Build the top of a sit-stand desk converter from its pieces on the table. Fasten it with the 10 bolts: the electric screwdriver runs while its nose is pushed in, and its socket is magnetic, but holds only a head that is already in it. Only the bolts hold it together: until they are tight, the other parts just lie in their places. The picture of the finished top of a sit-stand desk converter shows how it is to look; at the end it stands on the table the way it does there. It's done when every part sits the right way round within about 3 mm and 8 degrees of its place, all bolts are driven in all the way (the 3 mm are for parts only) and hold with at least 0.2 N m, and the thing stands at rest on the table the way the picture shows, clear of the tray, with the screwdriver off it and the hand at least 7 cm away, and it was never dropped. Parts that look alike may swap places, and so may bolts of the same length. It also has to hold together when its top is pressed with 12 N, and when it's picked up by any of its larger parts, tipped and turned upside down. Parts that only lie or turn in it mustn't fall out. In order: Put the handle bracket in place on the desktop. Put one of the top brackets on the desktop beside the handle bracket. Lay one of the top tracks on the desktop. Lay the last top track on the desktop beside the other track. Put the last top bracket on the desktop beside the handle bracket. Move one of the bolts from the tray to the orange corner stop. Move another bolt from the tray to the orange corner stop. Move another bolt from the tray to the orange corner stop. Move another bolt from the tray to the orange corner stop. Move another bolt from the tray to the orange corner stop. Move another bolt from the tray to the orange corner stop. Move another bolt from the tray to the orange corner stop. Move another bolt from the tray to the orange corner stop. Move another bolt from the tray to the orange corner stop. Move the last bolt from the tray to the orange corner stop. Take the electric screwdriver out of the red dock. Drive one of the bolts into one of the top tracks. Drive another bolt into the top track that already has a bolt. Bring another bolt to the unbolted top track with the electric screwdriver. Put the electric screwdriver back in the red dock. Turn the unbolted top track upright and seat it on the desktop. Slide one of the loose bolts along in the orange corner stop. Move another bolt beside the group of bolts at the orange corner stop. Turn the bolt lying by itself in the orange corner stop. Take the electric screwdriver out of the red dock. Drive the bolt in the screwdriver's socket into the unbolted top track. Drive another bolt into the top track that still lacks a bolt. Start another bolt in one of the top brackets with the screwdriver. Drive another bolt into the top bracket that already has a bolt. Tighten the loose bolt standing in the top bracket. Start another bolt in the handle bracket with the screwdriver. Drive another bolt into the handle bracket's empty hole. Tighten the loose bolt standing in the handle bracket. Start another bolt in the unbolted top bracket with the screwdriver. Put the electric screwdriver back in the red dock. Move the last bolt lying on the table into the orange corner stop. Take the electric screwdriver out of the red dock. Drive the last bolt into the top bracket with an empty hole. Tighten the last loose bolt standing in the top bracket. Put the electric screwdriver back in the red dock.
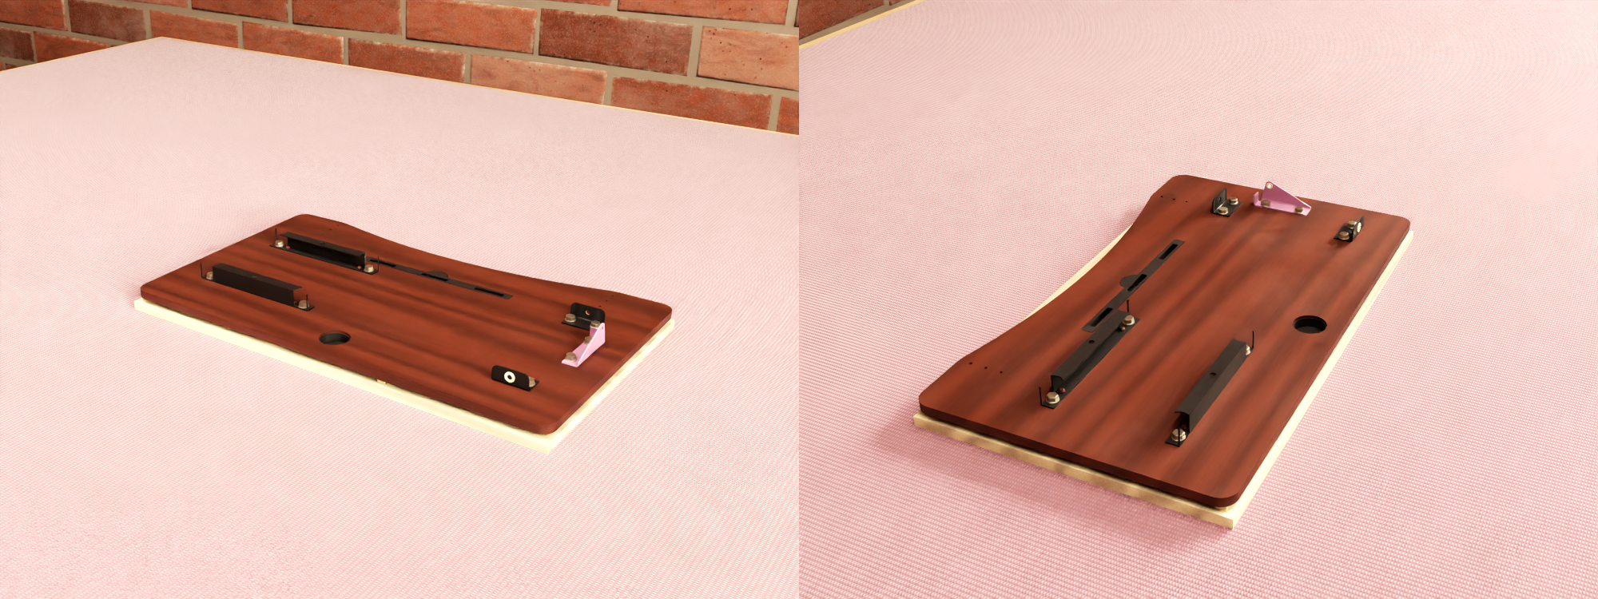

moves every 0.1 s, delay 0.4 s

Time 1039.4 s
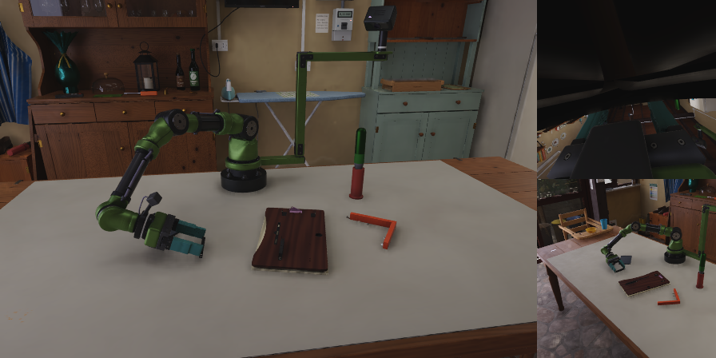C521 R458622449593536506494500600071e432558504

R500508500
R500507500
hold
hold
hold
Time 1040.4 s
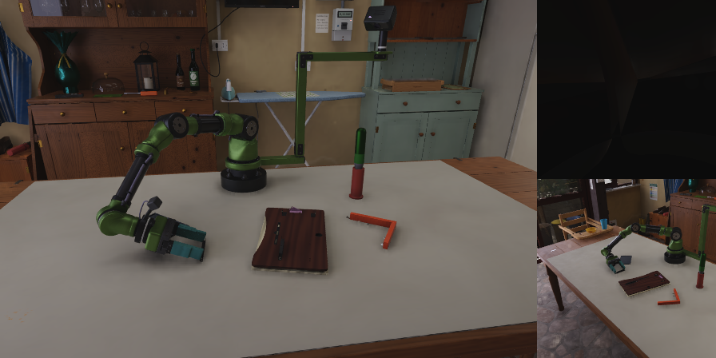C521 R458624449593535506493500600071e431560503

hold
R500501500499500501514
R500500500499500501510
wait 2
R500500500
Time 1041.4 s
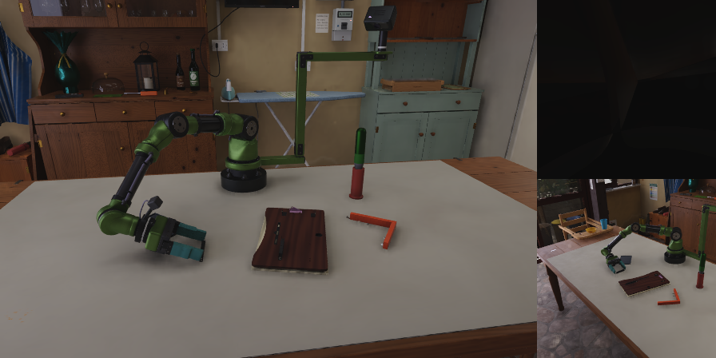C521 R458624449593536506493501600081e432559503

hold
hold
hold
hold
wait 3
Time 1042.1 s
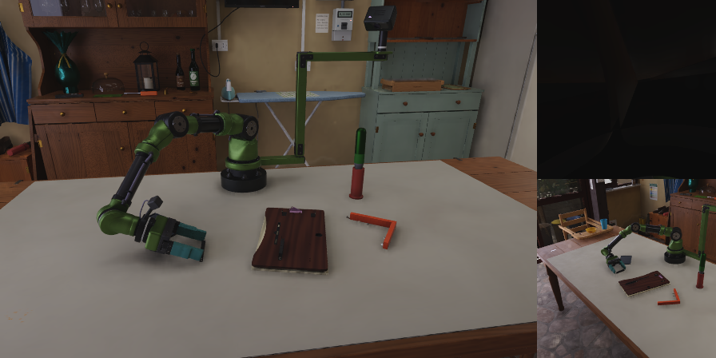C521 R458624449593536506493501600081e432559503

hold
hold
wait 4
R500497500
R500491500
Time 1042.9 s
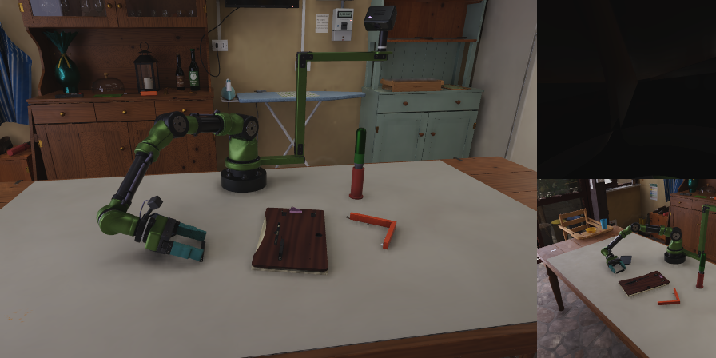C521 R458624449593536506493501600081e432559503

R500489501
R500491501500498502500
R500495500500495504500
R500498500500491506500
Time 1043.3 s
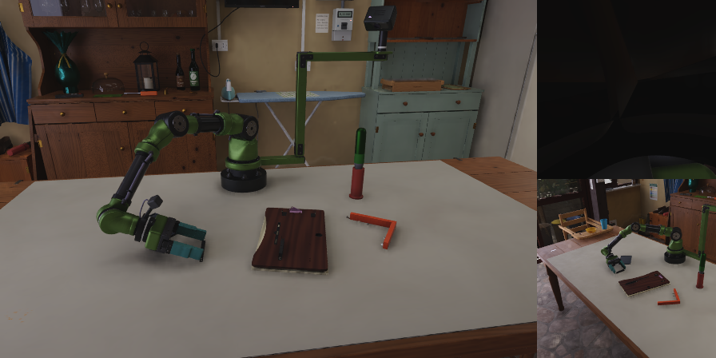C521 R458623449593536506493501600081e432559503

R500500500499489508463
R500501499497487510500
R500501500497485511500
R500501500497485511500
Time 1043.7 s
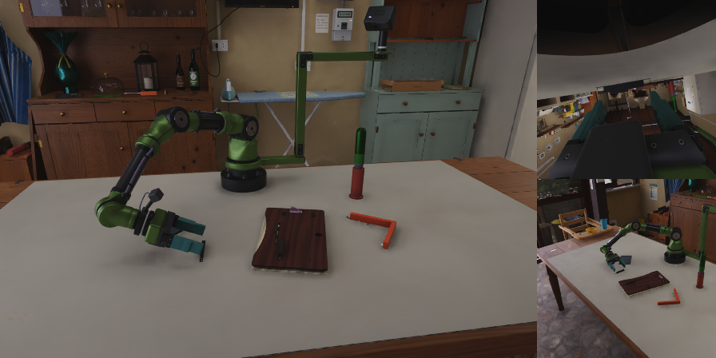C521 R458620449591540511488500599081e433556503

R500501500496486511500
R500502500495485510500
R500501500494485510500
R500501500494485510500
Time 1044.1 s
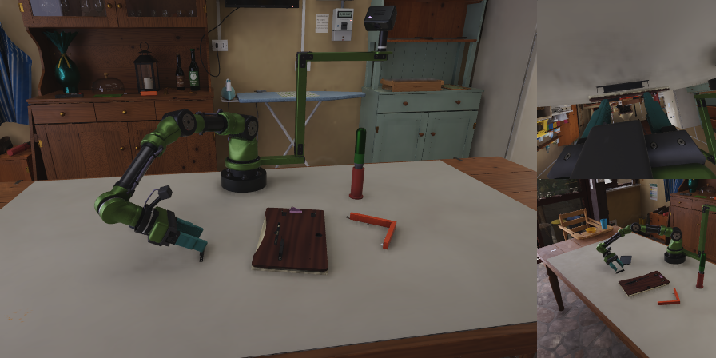C521 R458620449580554527468500595052e438557499

R500501500494485509500
R500501500493486509500
R499500500493486509500
R499500500492485508500
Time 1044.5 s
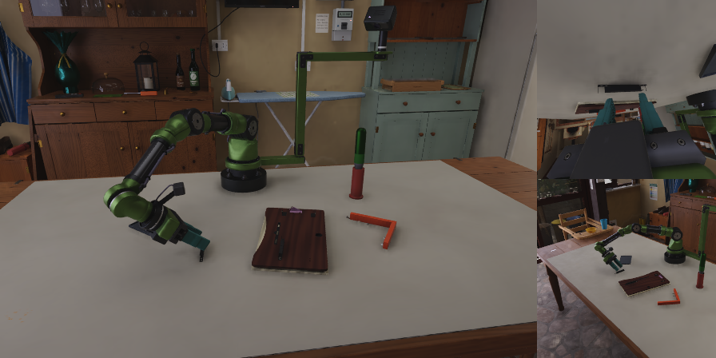C521 R458620449563568538447501585044e444556496

R499501500492485507500
R500501499491485507500
R500501500491486507500
R500500500490486506500
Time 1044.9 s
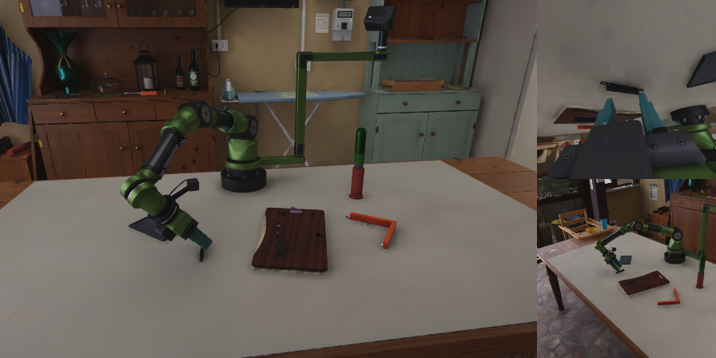C521 R458621449543579543430500571044e450551495

R499500500490485506500
R500500500490485505500
R500500500490486504500
R500500500489486504500
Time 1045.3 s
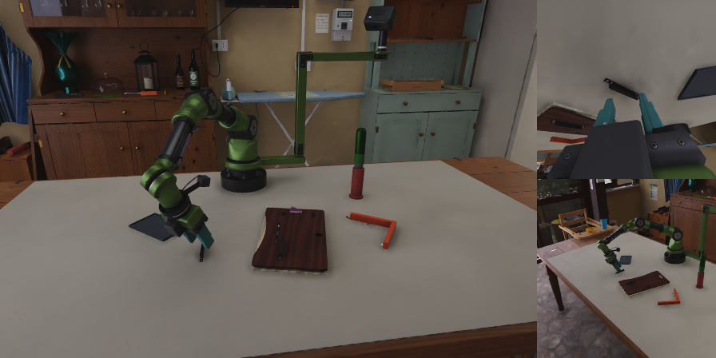C521 R458621449525589539415500553044e455542497

R499500500489485504500
R499500500489485503500
R499500500489486502500
R500500500489486501500
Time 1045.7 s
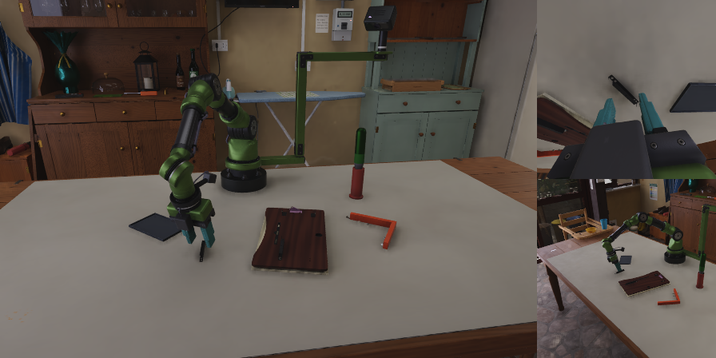C521 R457621448510595528406500533044e457533501

R500500500490487501500
R500500500491489500500
R499500500493491500500
R500500500496494500500
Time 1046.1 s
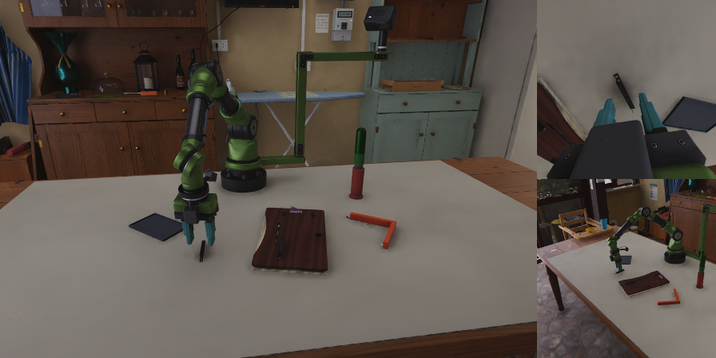C521 R457621448501599513401500511044e459525507

R500500500498497500500
hold
hold
hold
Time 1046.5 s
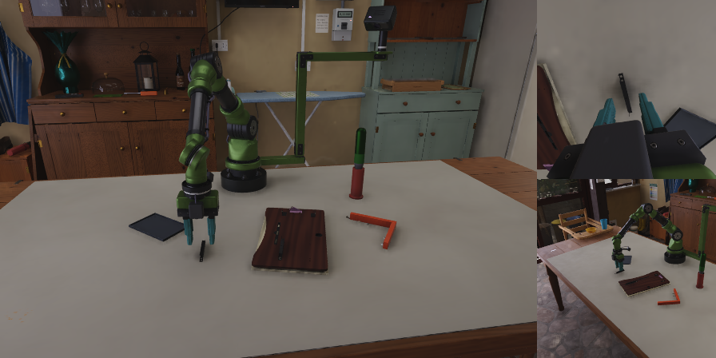C521 R457621448500600501400500495044e458520512

hold
hold
hold
hold
hold
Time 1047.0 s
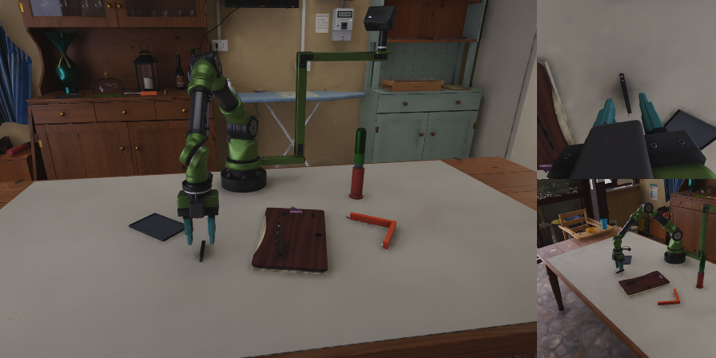C521 R457621448500600500400500493044e457520512

hold
hold
hold
hold
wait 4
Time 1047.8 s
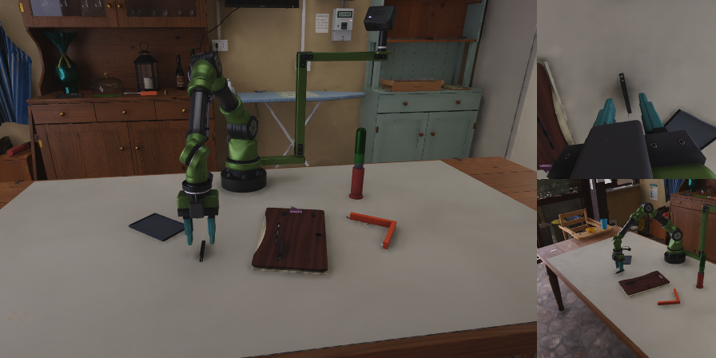C521 R457621448500600500400500493044e457520512

hold
hold
hold
hold
hold
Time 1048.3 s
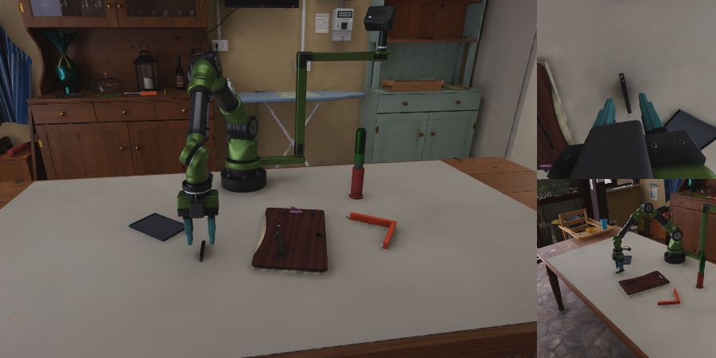C521 R457621448500600500400500493044e457520512

hold
hold
hold
hold
hold
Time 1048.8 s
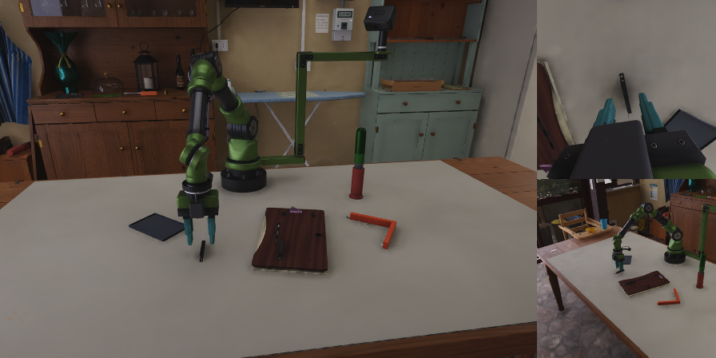C521 R457621448500600500400500493044e457520512

hold
hold
hold
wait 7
R500501500500499500476
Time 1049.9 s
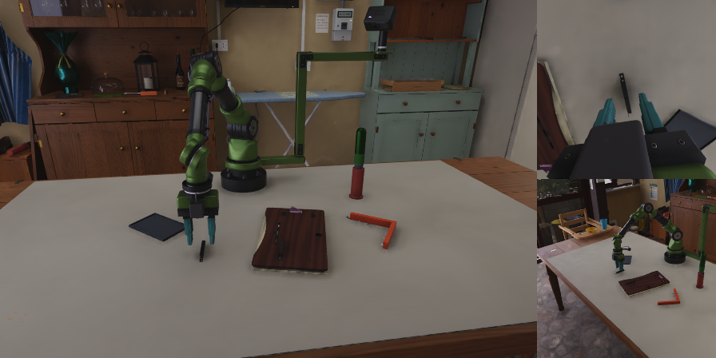C521 R457621448500600500400500493044e457520512

R500504500
R500508501500500500500
R500509501
R500508501
R500507500
